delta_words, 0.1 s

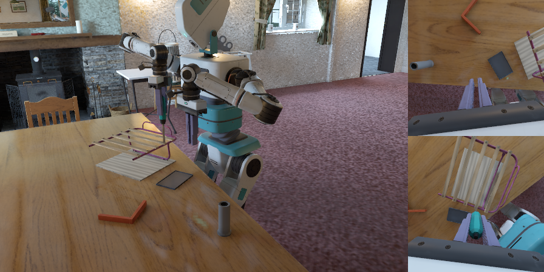R -194 446 1529, 0 100 0, 40 0 92, 28. L -52 488 1265, 0 100 0, -60 0 80, 12. Base. Camera 1477, -1 35 94, 100 2 0

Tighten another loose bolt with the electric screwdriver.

R down 4 tipaway 0 close 28 L right 0 B500500500
